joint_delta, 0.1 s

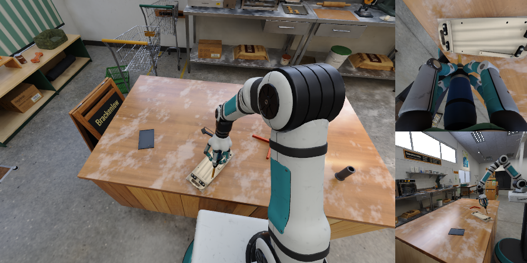R joints -19 30 115 10 51 99, 438 168 164, -29 3 -96, 4 -100 -5, 28, tips 0 -26 145, 21 -8 145, 12 15 146, -12 17 146, -23 -8 146. Torso joints 720. Base. Camera 18 200 900, 61 9 -78, 15 -99 0

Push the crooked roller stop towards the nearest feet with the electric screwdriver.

R512448560443402528485t498531480i463510471m478470471r520468471l542509466 B500500500
